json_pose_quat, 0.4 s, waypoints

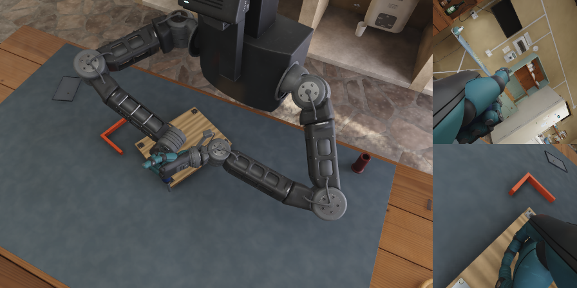R 348 -119 52, -5 22 -97, 0 -98 -22, 0, tips 18 39 106, 20 51 108, 6 44 67, -10 41 59. L 463 -58 347, 24 -97 7, -97 -25 -6, 0, tips 55 -100 78, 22 -32 64, 5 -31 65, -11 -29 63. Base. Camera 742 409 1172, -44 -32 -84, -59 81 0
{"right": {"position": [0.348, -0.119, 0.052], "rotation": [0.109, -0.994, -0.004, 0.027], "gripper": 0.000, "thumb": [0.018, 0.039, 0.106], "index": [0.020, 0.051, 0.108], "middle": [0.006, 0.044, 0.067], "ring": [-0.010, 0.041, 0.059]}, "left": {"position": [0.463, -0.058, 0.347], "rotation": [0.434, 0.524, -0.434, 0.591], "gripper": 0.000, "thumb": [0.055, -0.100, 0.078], "index": [0.022, -0.032, 0.064], "middle": [0.005, -0.031, 0.065], "ring": [-0.011, -0.029, 0.063]}, "base": [0.000, 0.000, 0.000]}

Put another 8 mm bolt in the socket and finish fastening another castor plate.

{"right": {"position": [0.361, -0.110, 0.057], "rotation": [0.177, -0.973, 0.115, 0.096], "thumb": [0.018, 0.040, 0.106], "index": [0.019, 0.049, 0.106], "middle": [0.006, 0.044, 0.068]}, "left": {"rotation": [0.433, 0.526, -0.435, 0.589], "index": [0.022, -0.035, 0.062], "middle": [0.005, -0.035, 0.060], "ring": [-0.011, -0.031, 0.060]}}
